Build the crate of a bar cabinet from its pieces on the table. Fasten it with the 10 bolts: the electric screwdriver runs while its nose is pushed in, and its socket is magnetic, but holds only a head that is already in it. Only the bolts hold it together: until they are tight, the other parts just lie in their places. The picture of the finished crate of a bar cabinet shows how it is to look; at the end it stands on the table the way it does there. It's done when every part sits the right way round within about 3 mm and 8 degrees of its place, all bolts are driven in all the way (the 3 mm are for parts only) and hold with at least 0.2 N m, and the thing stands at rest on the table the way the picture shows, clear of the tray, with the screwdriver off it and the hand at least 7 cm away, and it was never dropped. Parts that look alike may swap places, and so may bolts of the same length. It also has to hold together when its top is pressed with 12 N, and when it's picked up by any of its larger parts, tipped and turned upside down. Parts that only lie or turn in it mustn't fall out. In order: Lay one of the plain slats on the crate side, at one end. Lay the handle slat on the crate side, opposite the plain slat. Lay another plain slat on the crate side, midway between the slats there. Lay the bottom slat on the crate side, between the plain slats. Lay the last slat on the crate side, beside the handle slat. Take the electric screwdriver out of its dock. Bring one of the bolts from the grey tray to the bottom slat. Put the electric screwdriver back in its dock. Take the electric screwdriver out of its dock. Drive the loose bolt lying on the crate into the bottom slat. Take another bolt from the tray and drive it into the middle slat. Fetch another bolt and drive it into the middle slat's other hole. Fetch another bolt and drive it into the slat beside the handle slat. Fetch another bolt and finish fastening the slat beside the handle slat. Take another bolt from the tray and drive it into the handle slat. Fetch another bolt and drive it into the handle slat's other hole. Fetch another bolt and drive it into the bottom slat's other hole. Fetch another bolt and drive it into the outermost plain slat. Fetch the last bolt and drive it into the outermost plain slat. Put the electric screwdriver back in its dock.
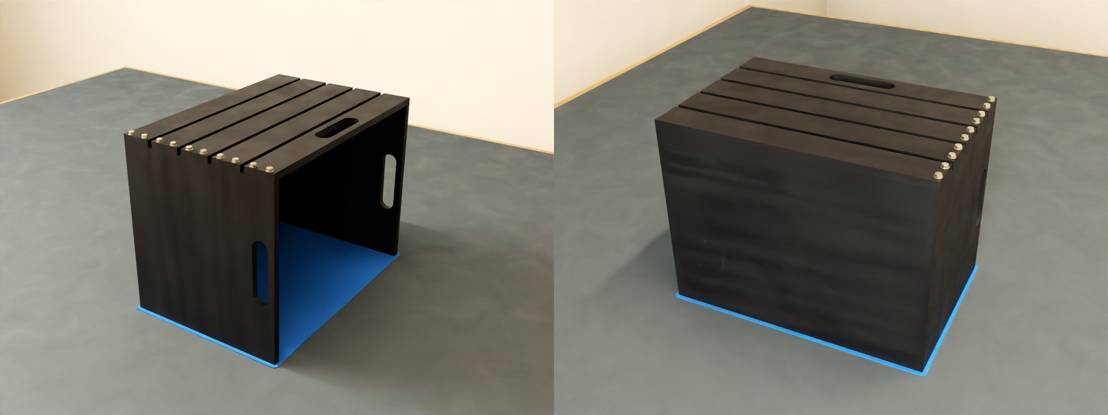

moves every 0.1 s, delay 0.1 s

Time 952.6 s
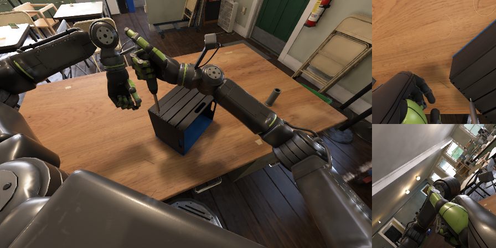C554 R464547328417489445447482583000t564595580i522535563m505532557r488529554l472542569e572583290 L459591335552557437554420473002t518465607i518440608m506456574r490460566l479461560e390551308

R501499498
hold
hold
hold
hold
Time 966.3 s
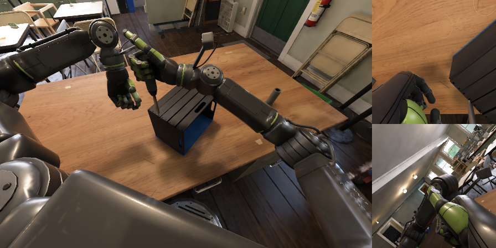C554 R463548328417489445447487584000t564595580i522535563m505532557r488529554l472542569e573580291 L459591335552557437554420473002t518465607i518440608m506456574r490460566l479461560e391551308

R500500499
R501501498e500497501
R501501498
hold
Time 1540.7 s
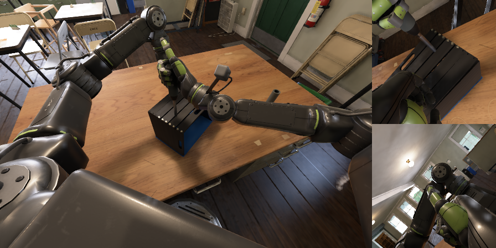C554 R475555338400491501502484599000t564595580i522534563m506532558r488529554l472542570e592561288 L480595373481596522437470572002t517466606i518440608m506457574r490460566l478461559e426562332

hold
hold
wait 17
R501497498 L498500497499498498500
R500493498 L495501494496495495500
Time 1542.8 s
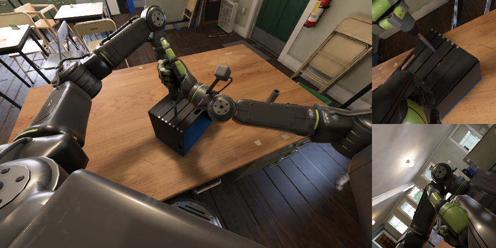C554 R475555338400491501502484599000t564595580i522534563m506532558r488529554l472542570e592561288 L479595373481596522437471572002t517466606i518440608m506457574r490460566l478461559e426562332

R497486498 L489504490492490491500
R493481497 L484506486488486487500
R483482497501500500500 L483506486488487487500
R471485497501500501500 L487505489491490490500
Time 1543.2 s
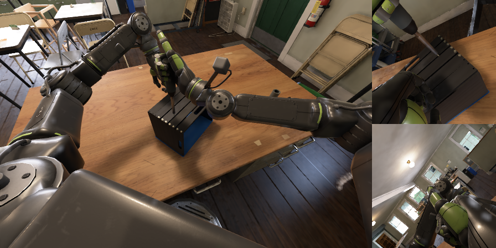C554 R473549338401490501502484599000t564595580i522534563m506532558r488529554l472542570e591557289 L474598368493600507423490563002t517466606i518440608m506457574r490460566l478461559e418565328

R466492498501500501500 L494503494495494495500
R469500498501500501500
R479504498501500501500 L502499499500500500500
R488504498
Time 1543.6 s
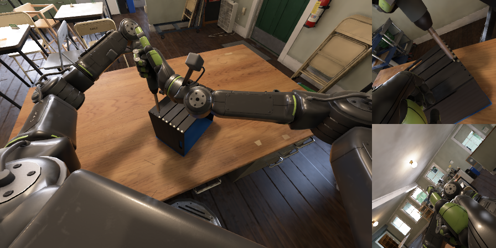C554 R460548337401488500502483598000t564595580i522534563m506532558r488529554l472542570e580555294 L473599366500600500418500558002t517466606i518440608m506457574r490460566l478461559e413568325

R495502498501500500500 L501498498
hold
hold
R501498498500500499500
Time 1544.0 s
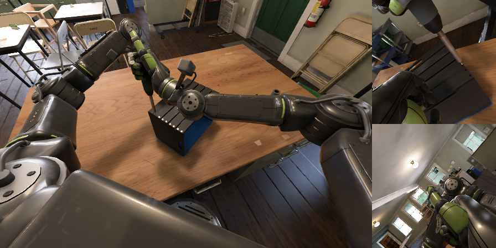C554 R457549337401487500502482598000t564595580i522534563m506532558r488529554l472542570e576558295 L473599366500600501419499558002t517466606i518440608m506457574r490460566l478461559e413568325

hold
hold
hold
hold
hold
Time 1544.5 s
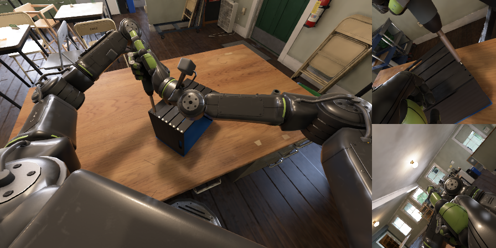C554 R457549337401488500502482598000t564595580i522534563m506532558r488529554l472542570e576557295 L473599366500600501419499558002t517466606i518440608m506457574r490460566l478461559e413568325

hold
hold
hold
hold
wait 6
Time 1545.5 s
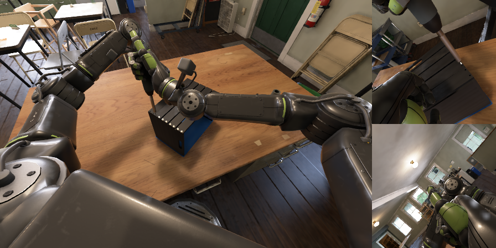C554 R457549337401488500502482598000t564595580i522534563m506532558r488529554l472542570e576557295 L473599366500600501419499558002t517466606i518440608m506457574r490460566l478461559e413568325

hold
hold
hold
hold
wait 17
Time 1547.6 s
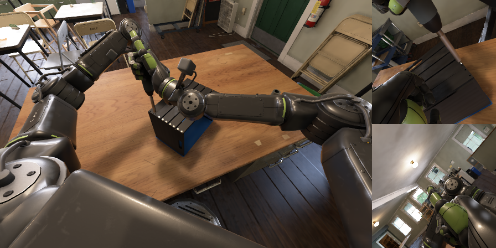C554 R457549337401488500502482598000t564595580i522534563m506532558r488529554l472542570e576557295 L473599366500600501419499558002t517466606i518440608m506457574r490460566l478461559e413568325

hold
hold
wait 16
R501500498
R501501498
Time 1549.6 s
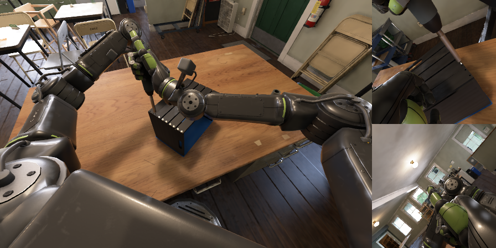C554 R457549337401488500502482598000t564595580i522534563m506532558r488529554l472542570e576557295 L473599366500600501419499558002t517466606i518440608m506457574r490460566l478461559e413568325

R502502499
R502502499
R502502499
R501502498
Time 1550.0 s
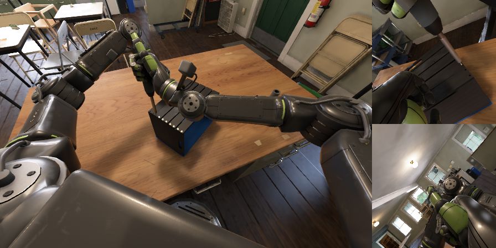C554 R458550337401488500502482598000t564595580i522534563m506532558r488529554l472542570e576558295 L473599366500600501419499558002t517466606i518440608m506457574r490460566l478461559e413568325

R501502498e499500501
Le499498501
R500502499
hold
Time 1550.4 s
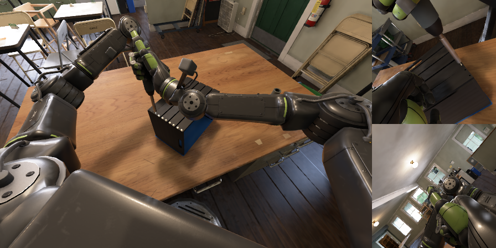C554 R458549337401488500502482598000t564595580i522534563m506532558r488529554l472542570e576556295 L473597366500600501419499558002t517466606i518440608m506457574r490460566l478461559e413567325

hold
hold
hold
hold
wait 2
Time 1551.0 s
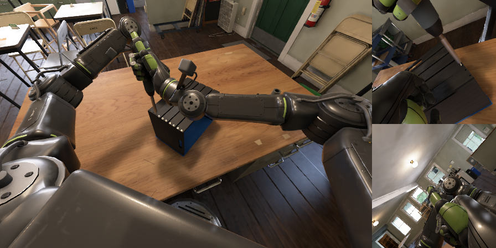C553 R458550337401489500502482598000t564595580i522534563m506532558r489529554l472542570e576557295 L473598366500600501419499558002t517466606i518440608m506457574r490460566l478461559e413566325

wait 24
R501500498
R501499498
R501498498
R501497499
R500497499
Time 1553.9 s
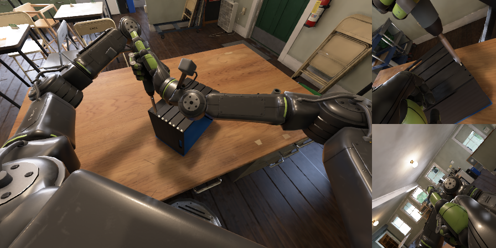C554 R458550337401488500502482598000t564595580i522534563m506532558r488529554l472542570e576556295 L473598366500600501419499558002t517466606i518440608m506457574r490460566l478461559e413566325

hold
R499498498
R499499499
R500500499
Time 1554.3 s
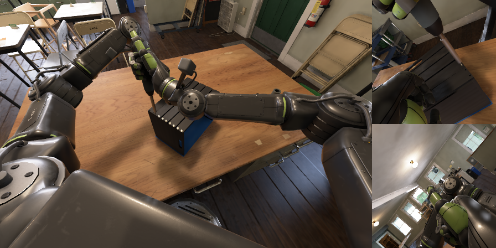C554 R457549337401488500502482598000t564595580i522534563m506532558r488529554l472542570e576557295 L473598366500600501419499558002t517466606i518440608m506457574r490460566l478461559e413566325

R501501499
R501501499
R501502499
hold
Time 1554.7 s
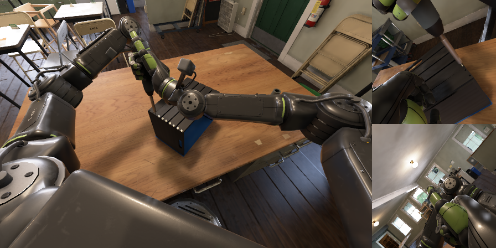C554 R457550338401488500502482598000t564595580i522534563m506532558r488529554l472542570e576557295 L473598366500600501419499558002t517466606i518440608m506457574r490460566l478461559e413566325

hold
hold
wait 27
R501500499
R501499499
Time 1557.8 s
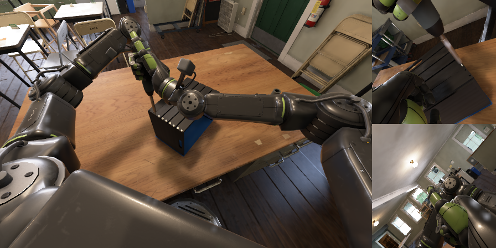C554 R457550338401488500502482598000t564595580i522534563m506532558r488529554l472542570e576557295 L473598366500600501419499558002t517466606i518440608m506457574r490460566l478461559e413566325

hold
hold
hold
R502500499
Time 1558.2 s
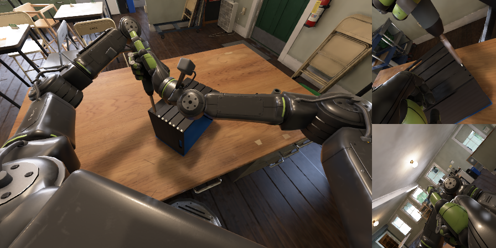C554 R457550338401488500502482598000t564595580i522534563m506532558r488529554l472542570e576557295 L473598366500600501419499558002t517466606i518440608m506457574r490460566l478461559e413566325

hold
hold
R501497499
hold
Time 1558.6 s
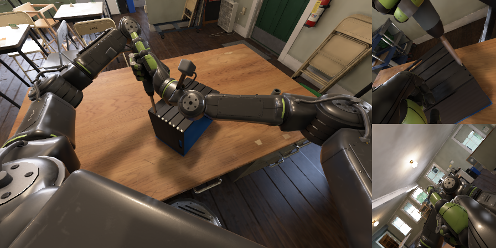C554 R457550338401488500502482598000t564595580i522534563m506532558r488529554l472542570e576557295 L473598366500600501419499558002t517466606i518440608m506457574r490460566l478461559e413566325

R502497499
hold
R501498498
R500499497
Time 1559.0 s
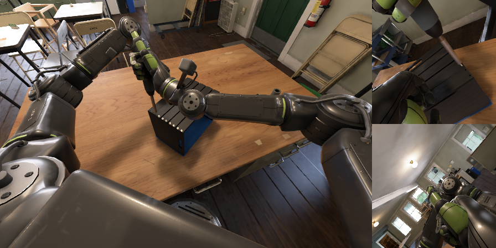C554 R458550338401488500502482598000t564595580i522534563m506532558r488529554l472542570e576557295 L473598366500600501419499558002t517466606i518440608m506457574r490460566l478461559e413566325

R499499497
R500499497
hold
R501499498
hold
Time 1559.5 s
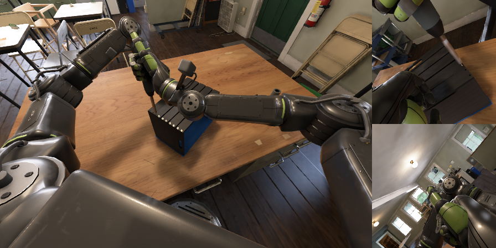C554 R457550337401488500502482598000t564595580i522534563m506532558r488529554l472542570e576557295 L473598366500600501419499558002t517466606i518440608m506457574r490460566l478461559e413566325

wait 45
L502498499500499500500
R500500499 L506494504500496501500
R500503499 L512488510500491501500
R501505498500500500500 L521481517500484502500
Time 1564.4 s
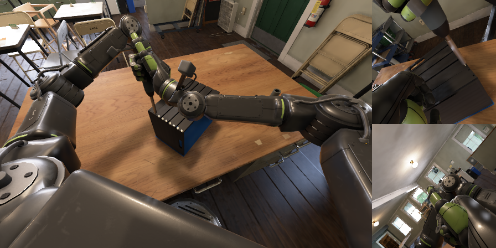C554 R457550338401488500502482598000t564595580i522534563m506532558r488529554l472542570e576558295 L473597367499600500417499556002t517466606i518440608m506457574r490460566l478461559e414566326

R502505498 L527476523499478503500i500501500
R502505498500500501500 L527475526498473502500
R502506498 L522478527497469500500
L513485524496466499500
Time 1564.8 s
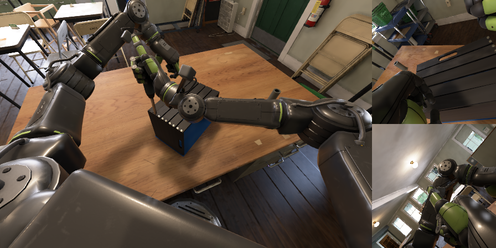C554 R457552337401487500502482598000t564595580i522534563m506532558r489529554l472542570e576560295 L483588376496600497404497529002t517466606i518440608m506457574r490460566l478461559e422562330

R500504499 L504494520496464498500
L495506515495464497500e480504491
R500504499 L487515510494464496500
L479521506494464496500
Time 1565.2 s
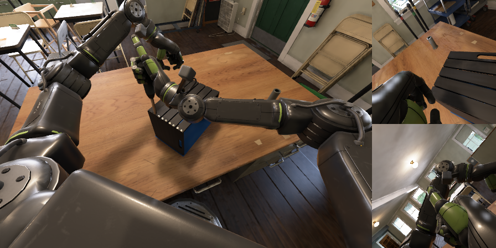C553 R457553338401487500502481598000t564595580i522534563m506532558r489529554l472542570e576560295 L485587386504599488404500471002t517466606i518441608m506457574r490460566l478461559e420561330

L473522503494464496500
R501504498 L467522499493464497500
L464522496492465497500
R501504499 L460523495492465497500
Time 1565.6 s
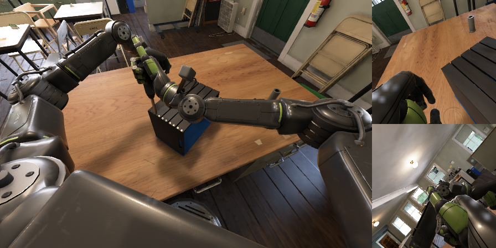C553 R457553338401488500502481598000t564595580i522534563m506532558r489529554l472542570e576560295 L475595387515598484428500431002t517466606i518441608m506457574r490460566l478461559e405565321

L458523494493466498500
L456522489494468499500
R501504499 L455520485494470500500
L454519483494471501500
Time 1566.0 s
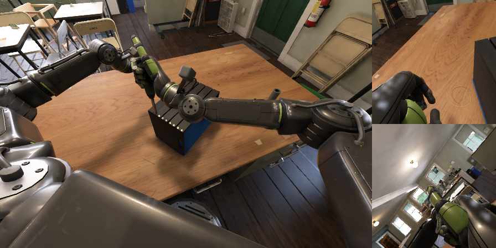C553 R458553338401488500502481598000t564595580i522534563m506532558r489529554l472542570e576561295 L455606384527595485475492404002t517466606i518441608m506457574r490460566l478461559e391563308

R502504499 L454520481494471501500
L455519479495472501500
L455519477495473502500
L456519474496476502500
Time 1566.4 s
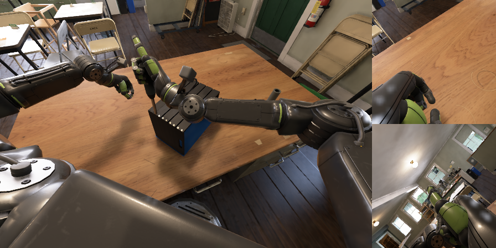C553 R458553338401488500502481598000t564595580i522534563m506532558r489529554l472542570e577561295 L438614377531594489511485402002t517466606i518441608m506457574r490460566l478461559e382557295

L458519472497479503500
R501504499 L459518469497480504500
L460517467497481504500
L461517465498482504500
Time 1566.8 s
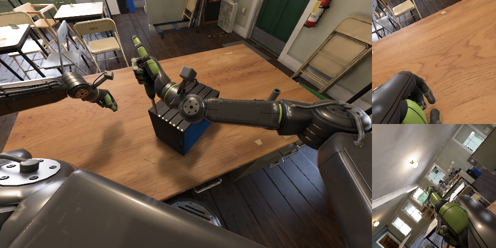C553 R458553338401488500502481598000t564595580i522534563m506532558r489529554l472542570e577561295 L417624364530595495547481414002t517466606i518441608m506457574r490460566l478461559e377548284

L461517464498482504500
L461517464497482504500e497485482
L463516466497482504500
L463516466498482505500
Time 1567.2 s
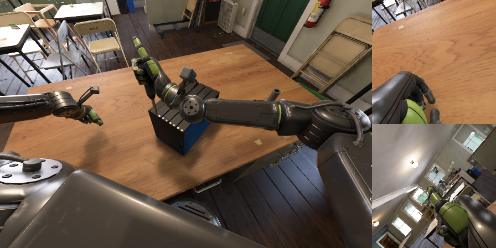C553 R458554338401488500502481598000t564595580i522534563m506532558r489529554l472542570e577562295 L400632349525597499569482430002t517466606i518441608m506457574r490460566l478461559e375540276

R501504499 L464516463498483505500
R501504499 L467511462498483506500
L469507461499484507500
R501504499 L471504458499485507500
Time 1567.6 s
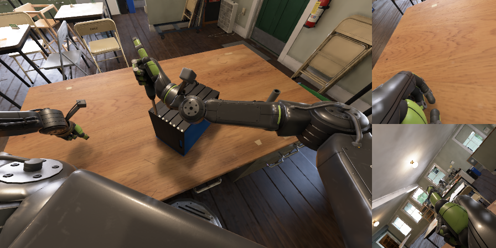C553 R458554338401488500502481598000t564595580i522534563m506532558r489529554l472542570e577562295 L386638336519598502584485448002t517466606i518441608m506457574r490460566l478461559e375535270

L472503456499485508500
R501504499 L472502456499485508500
L471502457499486508500
L470502455498486508500e501495488
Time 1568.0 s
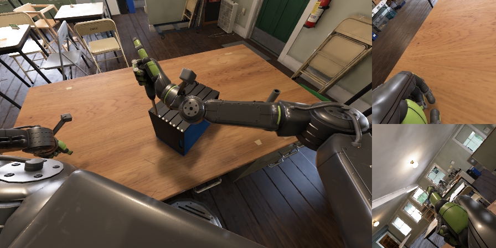C553 R458554338401488500502481598000t564595580i522534563m506532558r489529554l472542570e577562295 L373640318507600504595495468002t517466606i518441608m506457574r490460566l478461559e375530265

R501504499 L470502454498486508500
L471502456499485508500
L471501457499485508500
L473502460499486508500
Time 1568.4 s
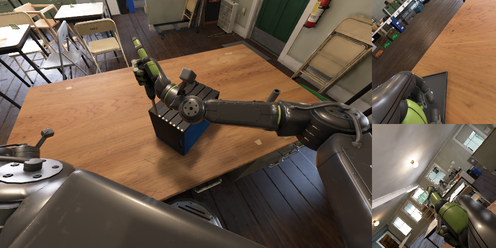C553 R458554338401488499502481598000t564595580i522534562m506531558r489529554l472541570e577562296 L357641296493600502599507492002t517466606i518441608m506457574r490460566l478461559e376528260

L475502462499488507500
L482501472499491505500
L489500482499494504500
R501503500 L495500491
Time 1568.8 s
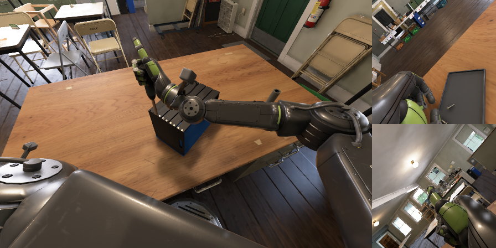C553 R458554338401488500502481598000t564595580i522534563m506532558r489529554l472542570e577562296 L347642282484599500598516508002t517466606i518441608m506457574r490460566l478461559e376528259

R501502500
R501499500
R501498500
R501499500
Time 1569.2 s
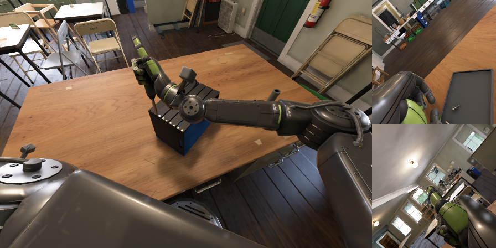C553 R458553338401488500502481598000t564595580i522534563m506532558r489529554l472542570e577561296 L346642280483599499598517509002t517466606i518441608m506457574r490460566l478461559e376528259

hold
R501500499500500500500
hold
hold
hold
